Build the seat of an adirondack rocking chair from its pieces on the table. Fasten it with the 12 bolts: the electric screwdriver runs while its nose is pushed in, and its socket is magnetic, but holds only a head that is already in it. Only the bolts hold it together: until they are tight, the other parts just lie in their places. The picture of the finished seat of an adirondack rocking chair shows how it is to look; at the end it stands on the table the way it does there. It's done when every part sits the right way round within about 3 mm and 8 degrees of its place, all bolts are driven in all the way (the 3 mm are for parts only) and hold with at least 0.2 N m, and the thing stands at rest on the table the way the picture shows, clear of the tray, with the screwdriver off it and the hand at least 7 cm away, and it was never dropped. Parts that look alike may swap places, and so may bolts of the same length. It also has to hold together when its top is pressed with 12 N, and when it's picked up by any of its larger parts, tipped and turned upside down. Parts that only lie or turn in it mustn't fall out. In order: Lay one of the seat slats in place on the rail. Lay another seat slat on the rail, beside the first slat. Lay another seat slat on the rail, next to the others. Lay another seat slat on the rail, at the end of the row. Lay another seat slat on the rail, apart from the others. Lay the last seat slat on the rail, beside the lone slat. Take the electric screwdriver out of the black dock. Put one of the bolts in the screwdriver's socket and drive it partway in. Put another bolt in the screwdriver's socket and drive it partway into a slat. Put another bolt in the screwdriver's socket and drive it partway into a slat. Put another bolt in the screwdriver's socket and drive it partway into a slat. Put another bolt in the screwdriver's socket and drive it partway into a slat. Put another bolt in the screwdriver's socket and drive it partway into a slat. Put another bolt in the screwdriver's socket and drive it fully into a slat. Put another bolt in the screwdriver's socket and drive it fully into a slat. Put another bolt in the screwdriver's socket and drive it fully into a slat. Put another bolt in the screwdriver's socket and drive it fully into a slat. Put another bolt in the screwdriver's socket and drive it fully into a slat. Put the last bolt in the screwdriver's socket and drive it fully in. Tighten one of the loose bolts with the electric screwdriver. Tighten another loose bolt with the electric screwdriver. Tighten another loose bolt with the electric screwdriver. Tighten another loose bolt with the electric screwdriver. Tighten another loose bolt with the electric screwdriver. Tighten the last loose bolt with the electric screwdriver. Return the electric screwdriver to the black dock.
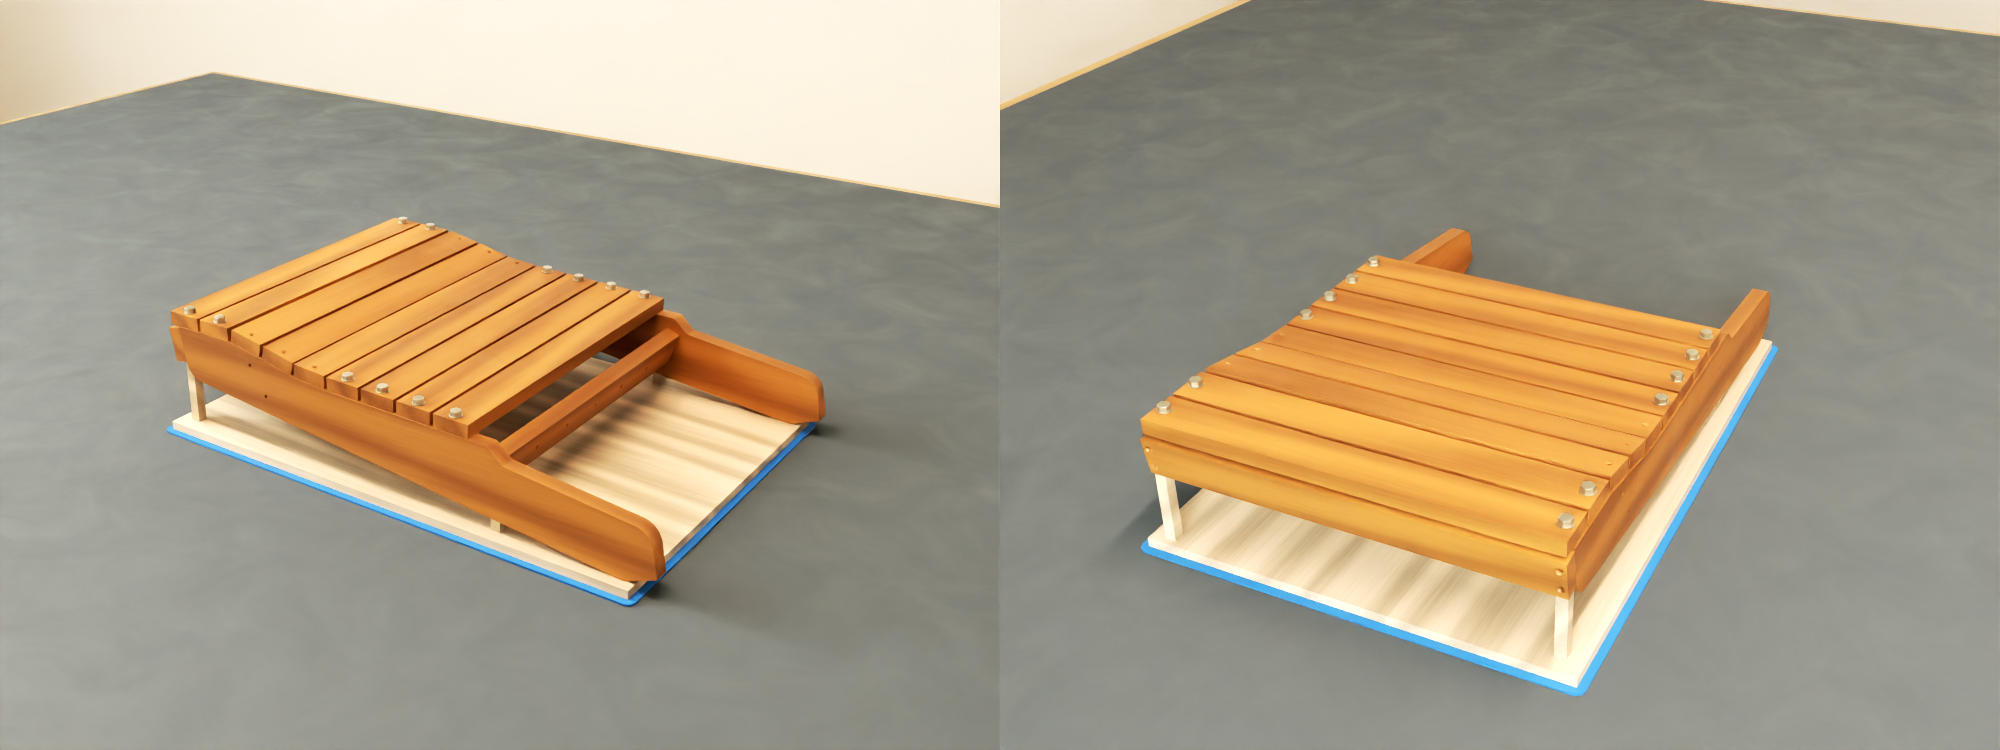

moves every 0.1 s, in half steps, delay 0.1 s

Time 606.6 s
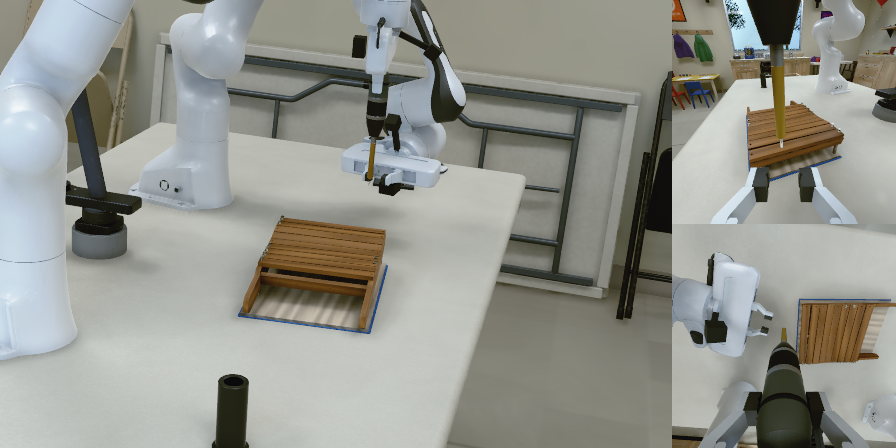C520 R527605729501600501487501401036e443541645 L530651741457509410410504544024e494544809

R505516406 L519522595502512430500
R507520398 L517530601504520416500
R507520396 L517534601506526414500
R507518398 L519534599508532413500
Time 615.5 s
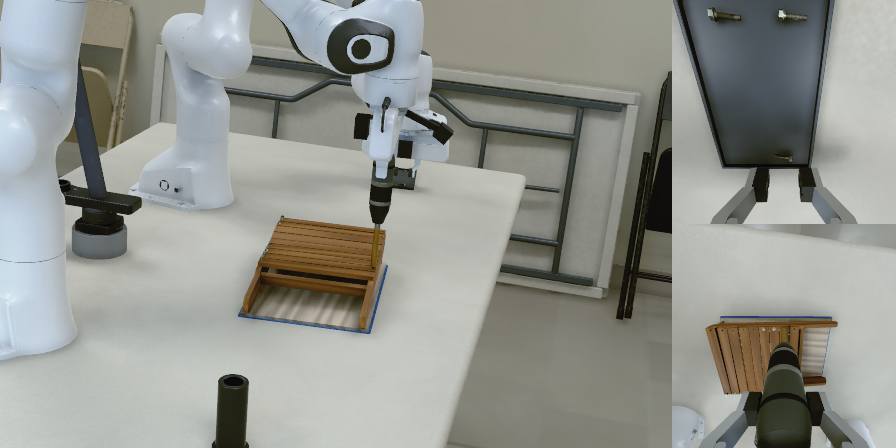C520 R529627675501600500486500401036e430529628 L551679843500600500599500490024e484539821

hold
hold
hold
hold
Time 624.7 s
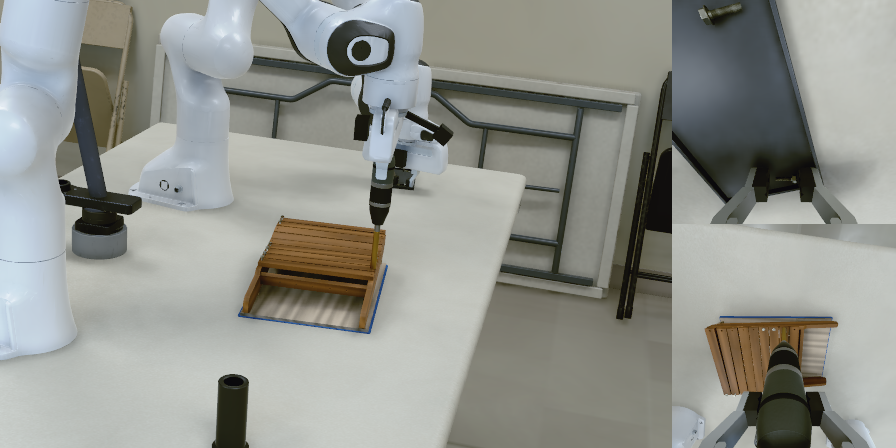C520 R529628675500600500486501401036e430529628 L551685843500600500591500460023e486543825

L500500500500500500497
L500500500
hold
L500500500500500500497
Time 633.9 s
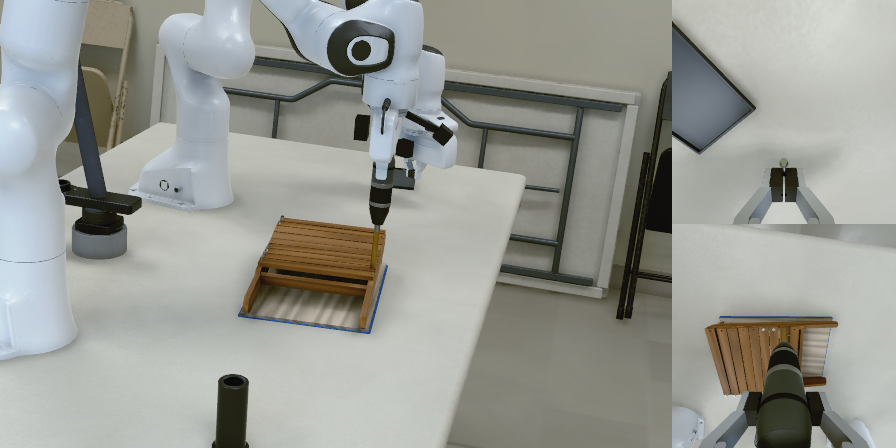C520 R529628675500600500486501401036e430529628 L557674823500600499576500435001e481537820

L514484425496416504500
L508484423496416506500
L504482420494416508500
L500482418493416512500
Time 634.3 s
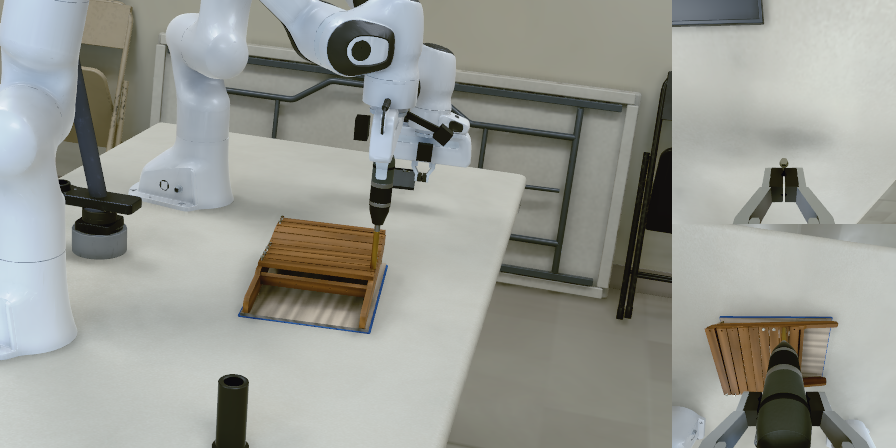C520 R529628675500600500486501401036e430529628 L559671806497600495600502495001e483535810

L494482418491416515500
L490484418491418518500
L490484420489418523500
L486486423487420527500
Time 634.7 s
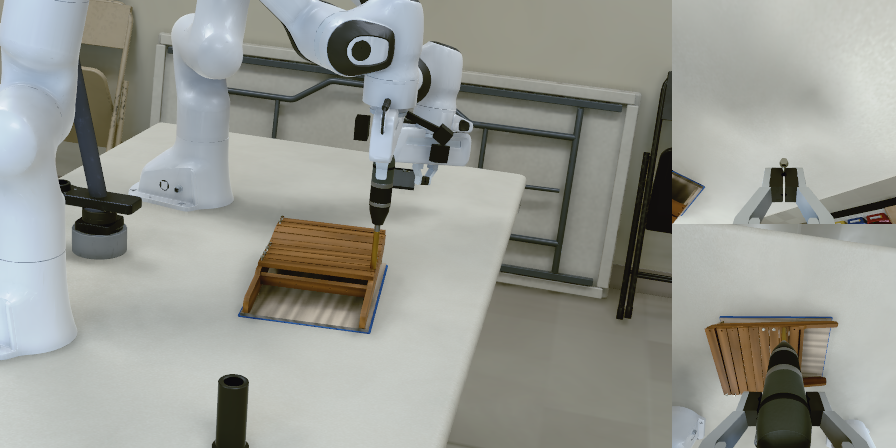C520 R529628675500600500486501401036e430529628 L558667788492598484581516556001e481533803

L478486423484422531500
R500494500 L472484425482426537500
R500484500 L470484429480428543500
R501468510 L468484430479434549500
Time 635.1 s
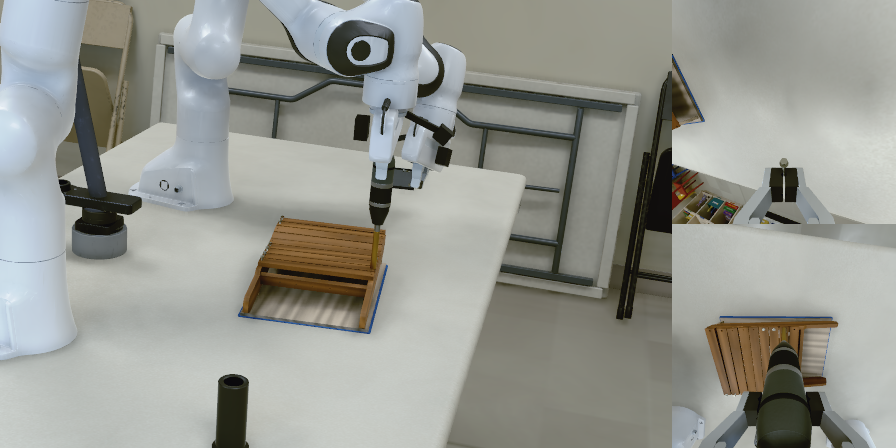C520 R529628675501600501486501401036e430529628 L552664772482592465529539587001e480532799

R500454530 L462484432475440555500
R499454554 L459484436473444561500
R500458576 L457482440471450566500
R499462590 L455482442472456570500
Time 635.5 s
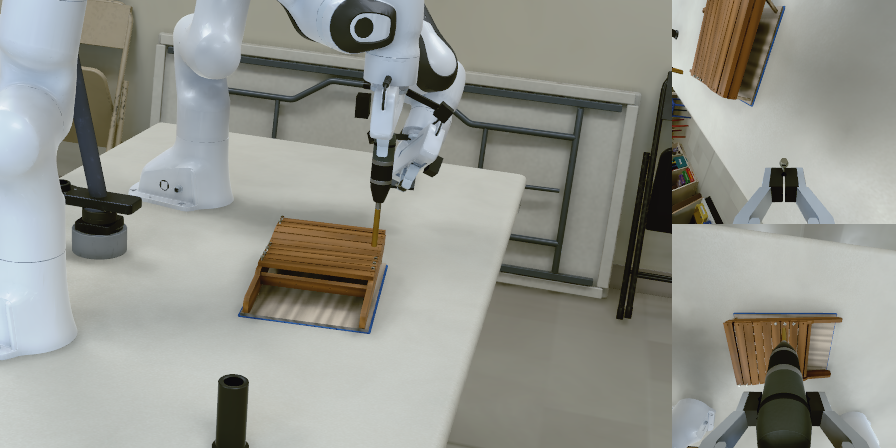C520 R529619683501600501486501401036e428528629 L544660757468572439469553579001e482533800

R497464596 L457482444474460573500
R499466596 L457484442474468577500
R501470594 L457484444476474577500
R501470594 L461486452480480571500
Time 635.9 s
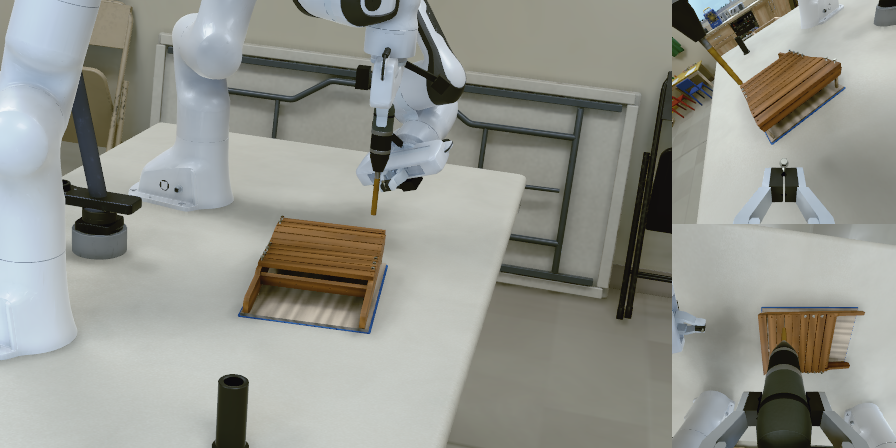C520 R529612704500600500486500401036e433531634 L535657744458538418423533555001e488537803

R499468594 L472486463483488557500e531532526
R499468594 L481490475486494541500
R501470588 L487494485491496528500
R500476572 L491498490495498518500
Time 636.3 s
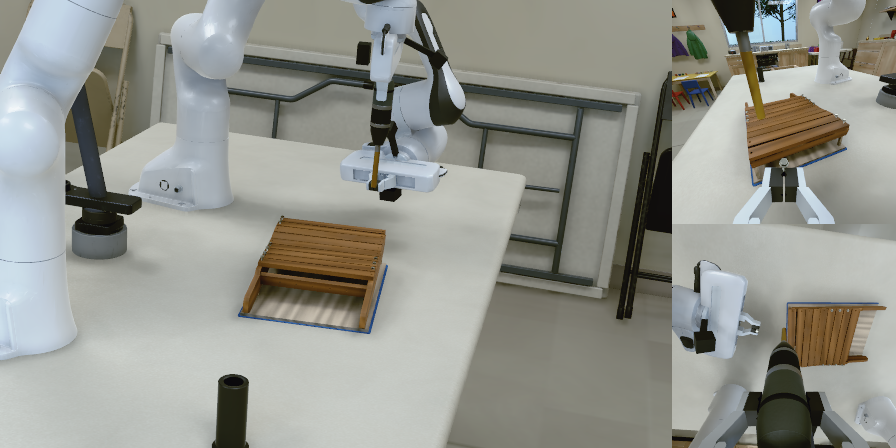C520 R529605724500600500486500401036e441537641 L529654736455512411411506545001e495544807

R497482556 L496500496497500510500
R498492538 L498502498498500506500
R499504520
R500510508 L500500500500498500500
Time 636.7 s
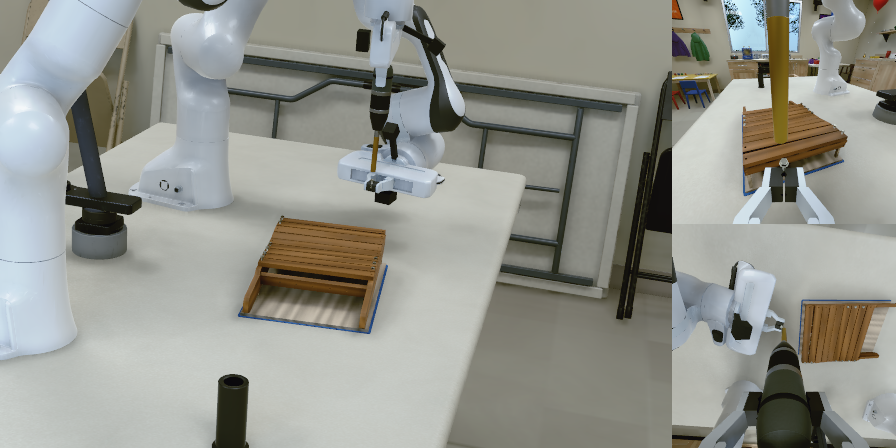C520 R529603735501600500486500401036e445543648 L528654735455507411411499545001e497546808

R500508502
R500504500
L500498500
hold
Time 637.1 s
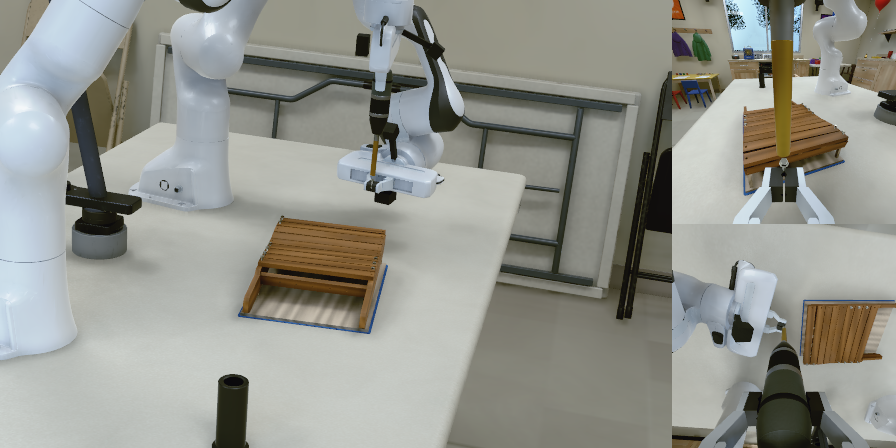C520 R529605735500600501487501401036e445544648 L528654735456507410410499544001e497546808

hold
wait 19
L500500500500500500509
L500496500
L500492498
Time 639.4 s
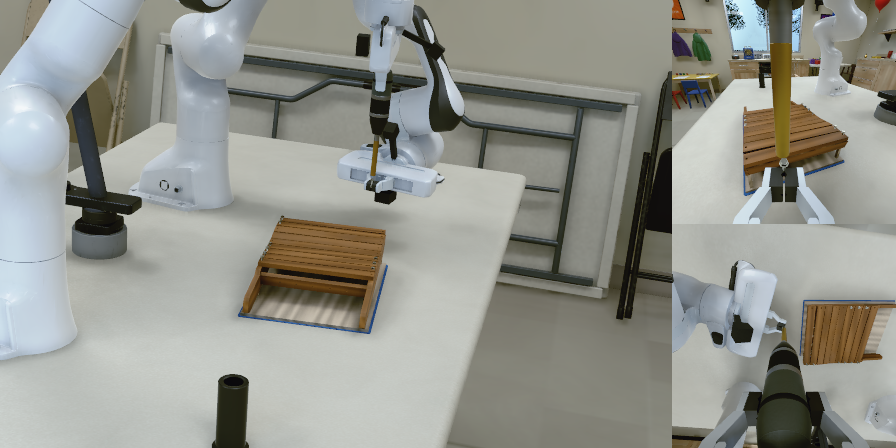C520 R529605735500600501487501401036e445544648 L528654735456507410410500544002e497546808

L500492498500500500509
L500492500
L500492502
L502492500
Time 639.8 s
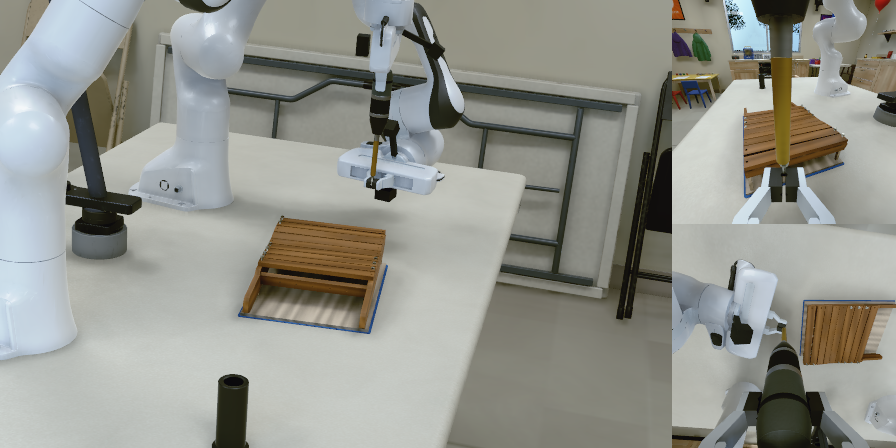C520 R529605735500600501487501401036e445544648 L528652735456507410410499544002e496545808

L502490500
L500488500
L500488500500500500509
L500490500
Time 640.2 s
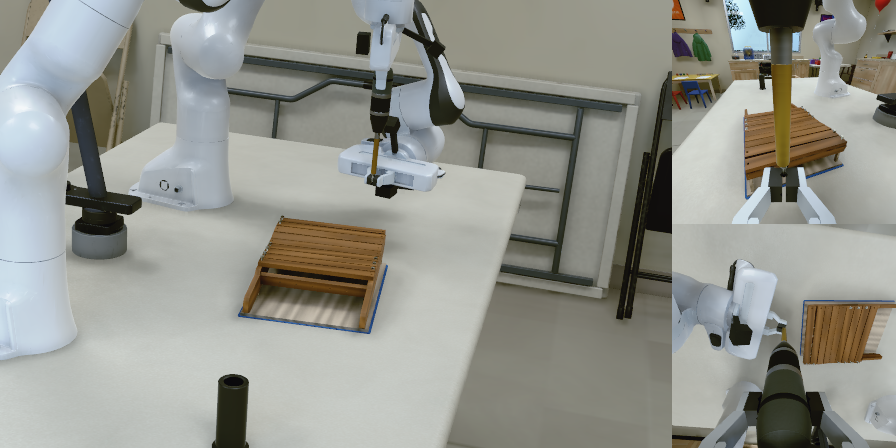C520 R529604735501600501487501401036e445544648 L528650735456507410410500544003e495544808

hold
hold
L500502498
L500506498
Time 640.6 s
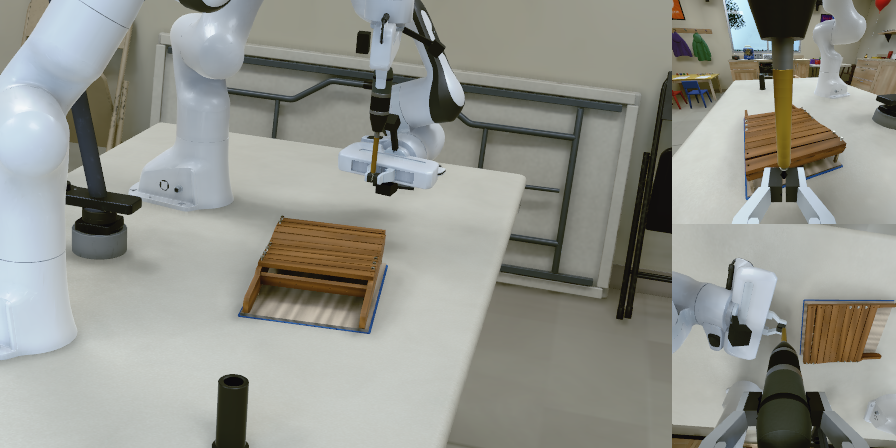C520 R529604735500600501487501401036e445544648 L528649735456507410410499544003e494543807

hold
hold
hold
hold
hold
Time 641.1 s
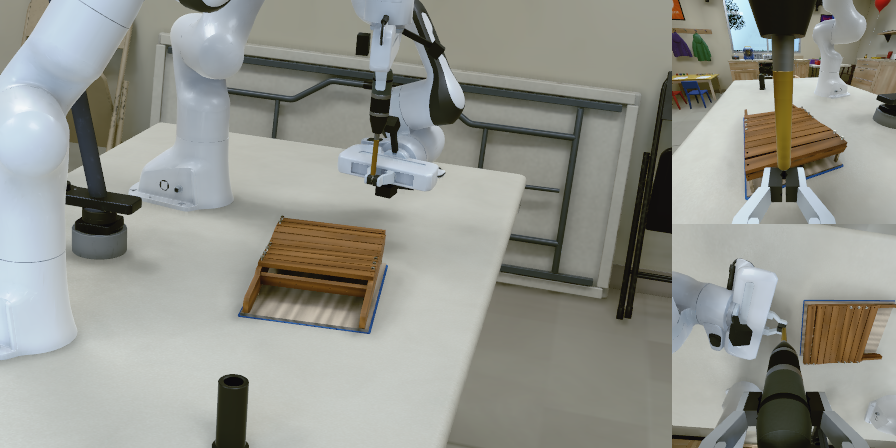C520 R529604735501600501487501401036e445544648 L528650735456507410410499544003e495544807

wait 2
L500496500
L500494500
L500492500
L500492500
L500492500
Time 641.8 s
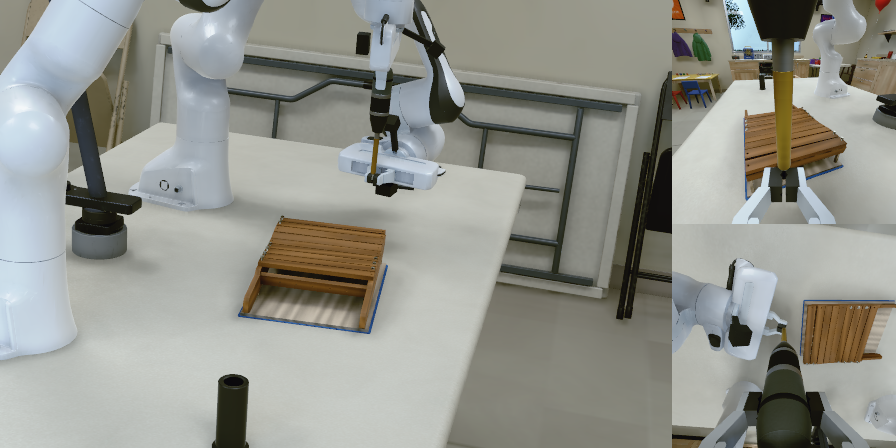C520 R529604735500600501487501401036e445544648 L528650735456507410410499544003e494543807

hold
L500500500
L500506500
L500506500
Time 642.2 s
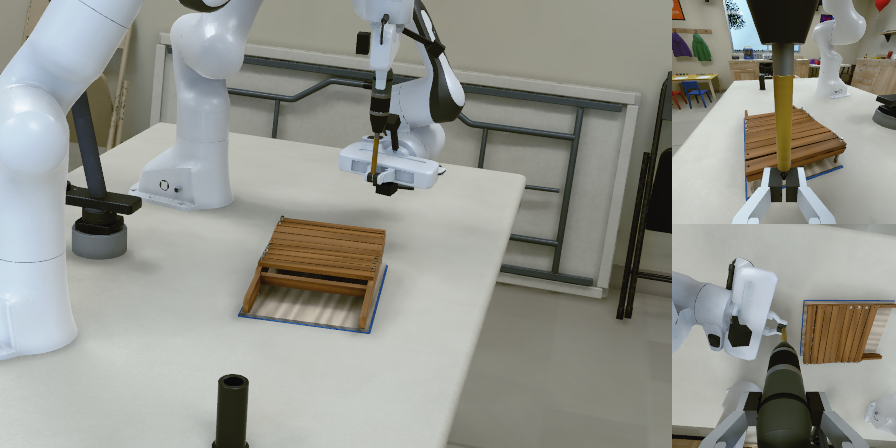C520 R529604735501600501487501401036e445544648 L528650735456507411410499544003e494543807

hold
hold
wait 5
L500500500500498500515
L500500500500498500511
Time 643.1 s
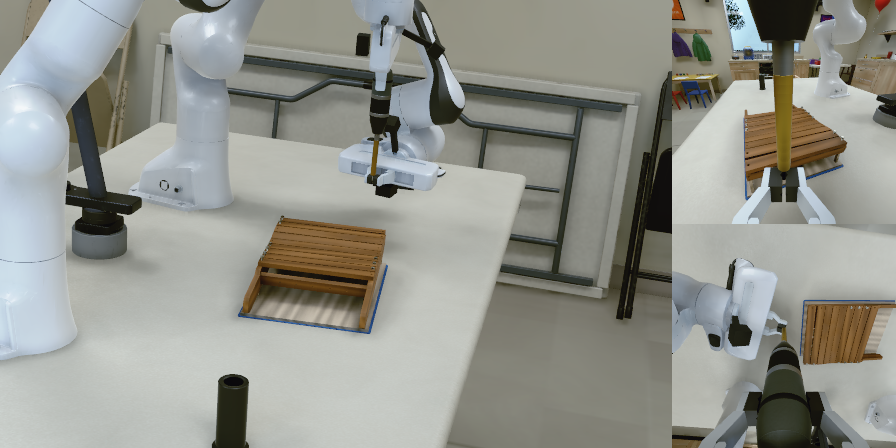C520 R529605735501600501487501401036e445544648 L528650735456507410410499544003e495544807

hold
hold
hold
hold
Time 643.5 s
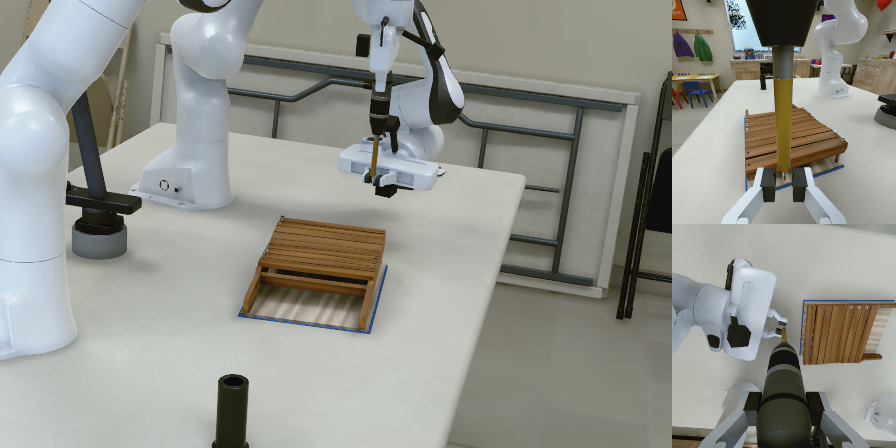C520 R529605735500600501487501401036e445544648 L528650735457507410410499543014e495543807

hold
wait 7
R498496494 L502500506
R493496484 L507500516
R490498464 L516502533500500498500
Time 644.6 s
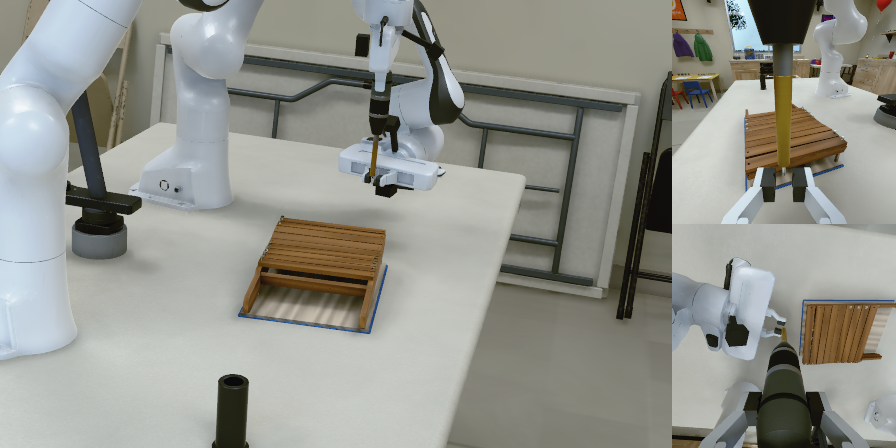C520 R528605734501600501487501401036e445544648 L528650736457507410410499543014e495543808

R491506440 L523504553502502492500
R494512418 L524510575507502484500
R499516402 L523518591515502471500
R502518394 L521522601518506463500
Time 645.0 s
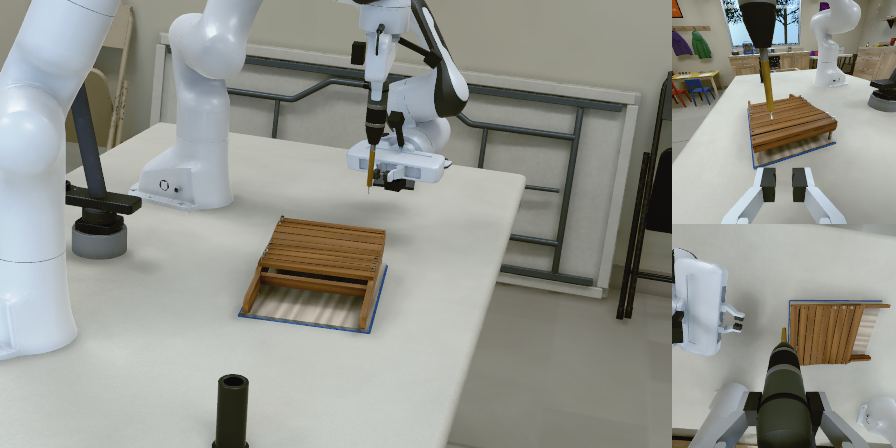C520 R527607720501600501487501401036e439537641 L533652749457514411410506544014e494543810

R506518392 L519524603520508459500
R506518394 L519526605522510459500
R506518392 L517528605522512461500
R504520392 L519528605522514461500
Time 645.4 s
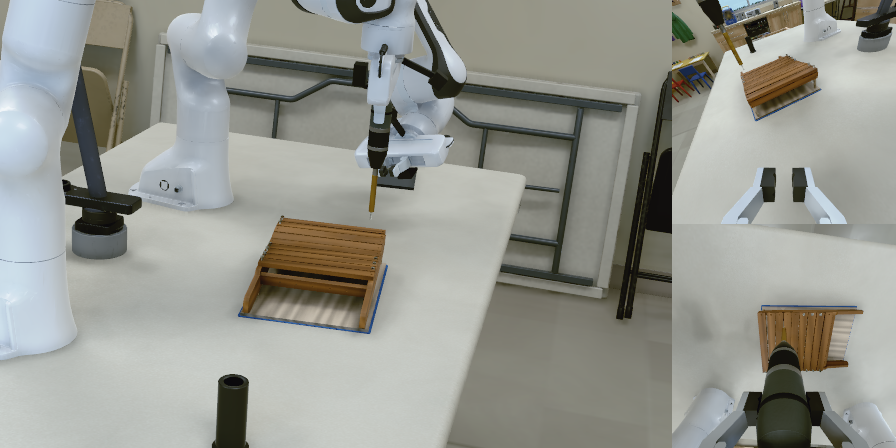C520 R528612697501600501487501401036e431530633 L538657771460539417418525552014e488539812

R502518394 L519528605522516461500
R501514404 L519526605524516463500
R502510424 L521526605524518463500
R501512448 L521524605524520465500
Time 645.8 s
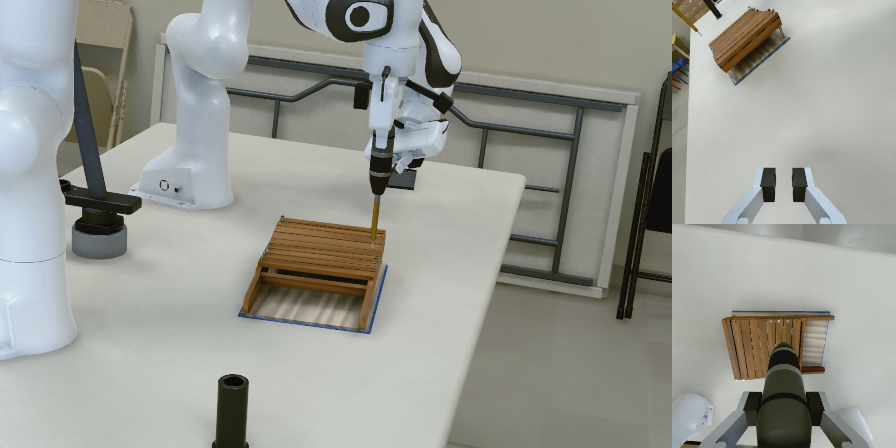C520 R528616675501600501487501401036e424526628 L542663795466562430434537565014e485538814

R500514470 L517524605524520467500
R499514488 L518522607526522467500e489498515
R500512498 L518520609526524469500
R502508500 L518520607526524469500
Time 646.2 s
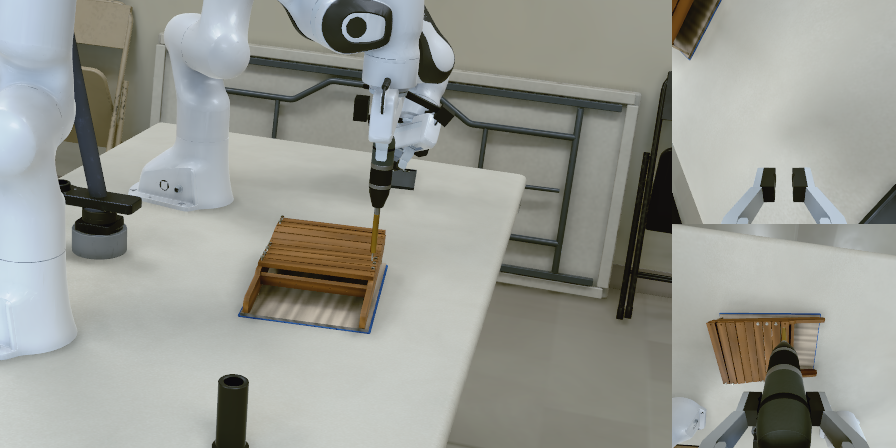C520 R528619669501600501486501401036e423526627 L546668818474581447456539581014e483537817

L517520605529524470500
R500498500 L517522603529526472500
L519526603529528474500
L521528605531528476500
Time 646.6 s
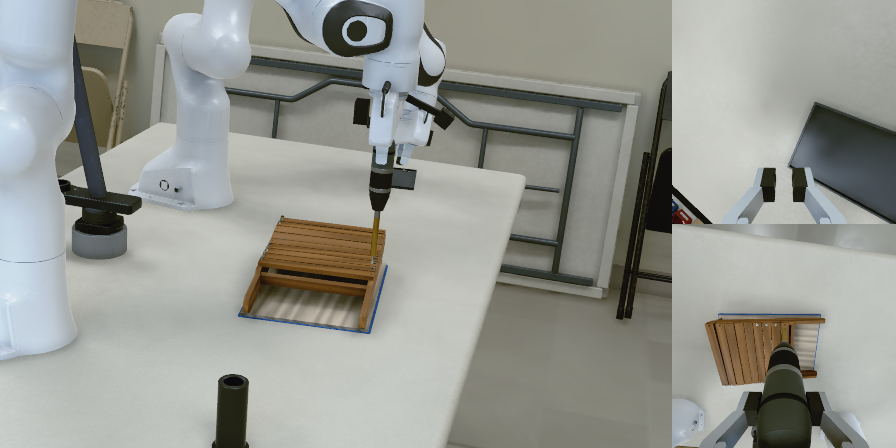C520 R528620669501600501487501401036e424526627 L550672841485594469480528594014e483538820

L521526603531528478500
L521524593527524481500
L516518577523520485500
L513514557519516489500
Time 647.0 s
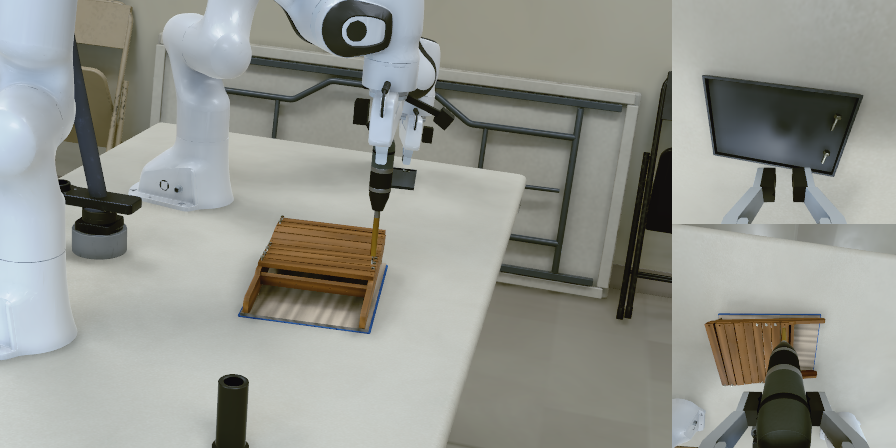C520 R528620669501600501486501401036e424526627 L554677862495599490502510599014e486543824

L510510538514510491500
L505506522508506496500
L503504514506504498500
L502502508
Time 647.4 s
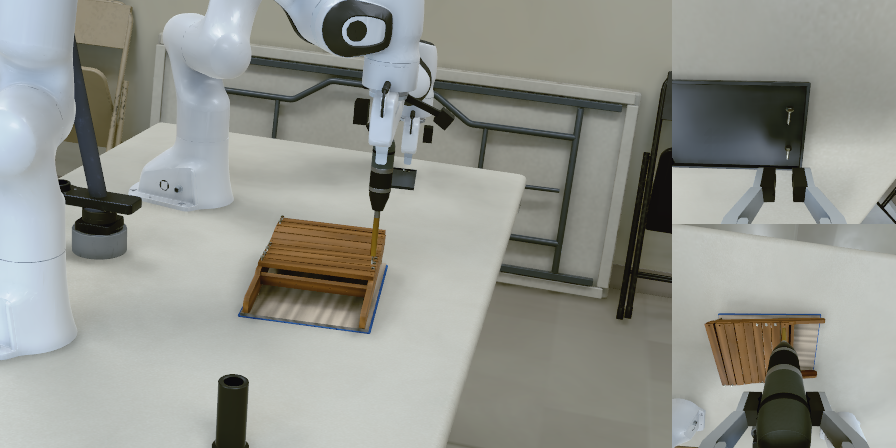C520 R528620669501600501486501401036e424526627 L556679870499600499510501600014e488545826

hold
hold
L500500500
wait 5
R502502500
R502510498
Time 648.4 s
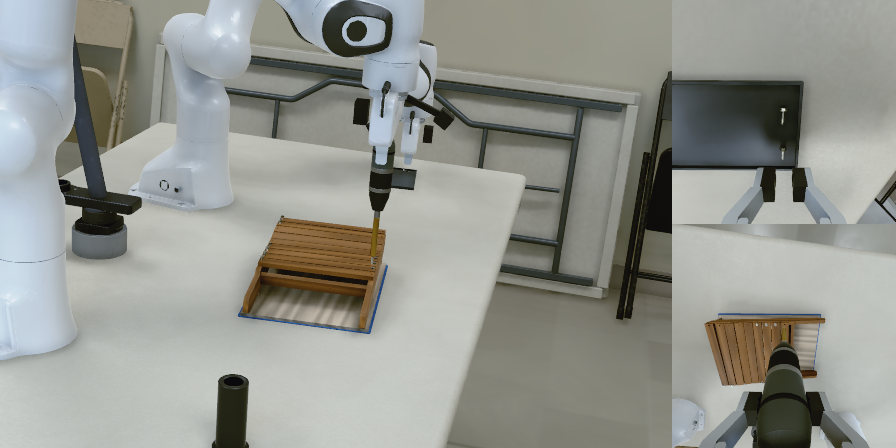C520 R528620669501600501486501401036e424526627 L556679871499600500511500599014e488545827

R500514498
R500514498
R502510500
R500508500
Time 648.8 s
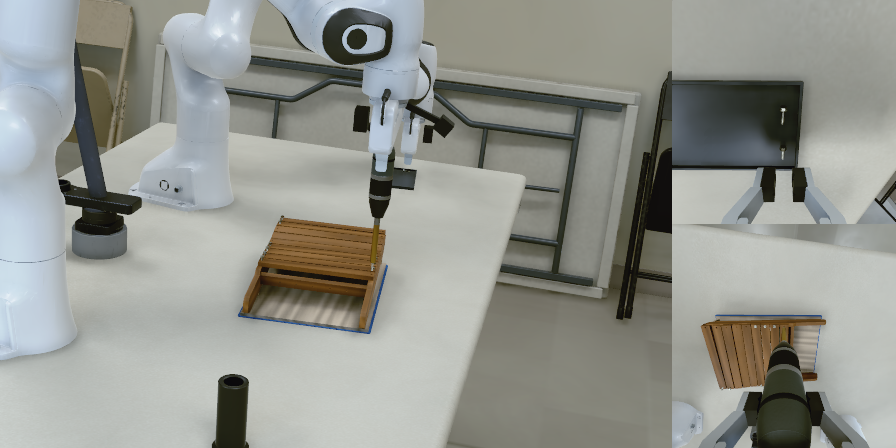C520 R529623669501600501486501401036e425527627 L556679871499600500511500599014e488545827

R500504500
R500504498
R500504498
hold
hold
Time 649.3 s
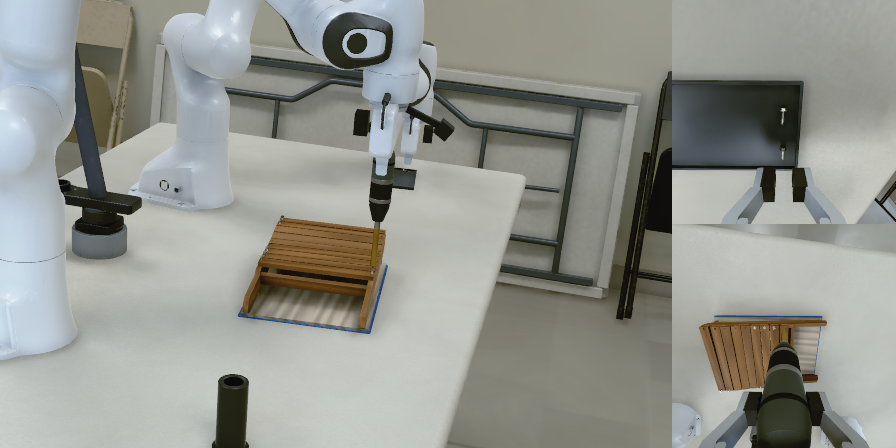C520 R529624669501600501487501401036e426527627 L556679871499600500511500599014e488545827

hold
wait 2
R498502500
R496502500
R494500500
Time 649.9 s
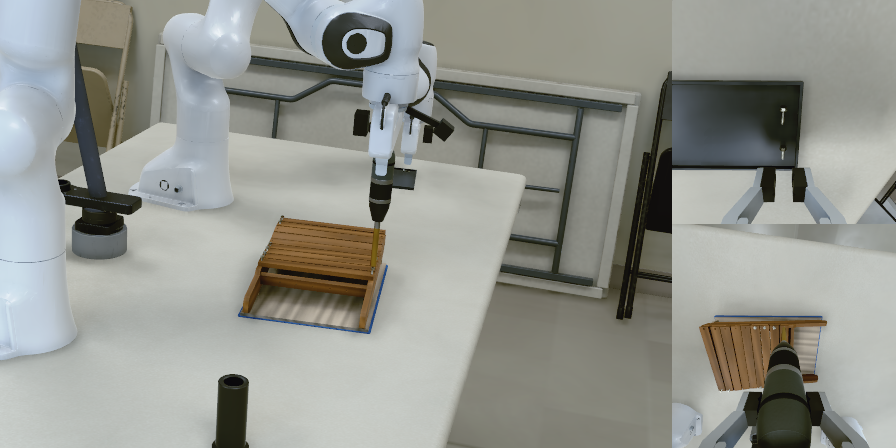C520 R529624669501600501486501401036e426527627 L556679871500600500511500599014e488545827

R498500496
R506496496
R508496500
R506496506
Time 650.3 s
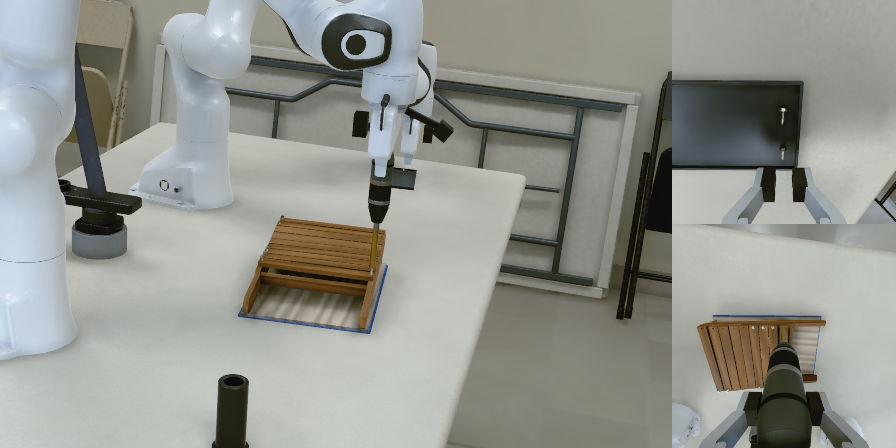C520 R529625668500600501487501401036e426527627 L556679871499600500511500599014e488545827

R500496508
R496496506
R494498500
R496500496
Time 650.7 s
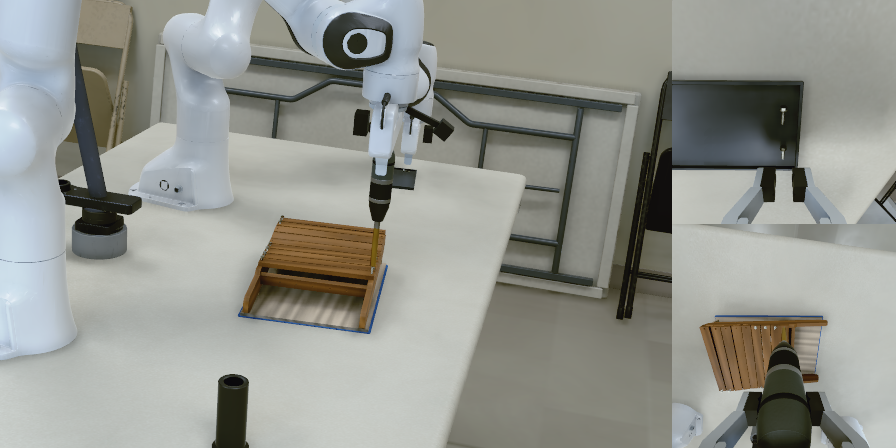C520 R529625669501600501486501401036e426527627 L556679871499600500511500599014e488545827

R500500496
R504498498
R504498500
hold
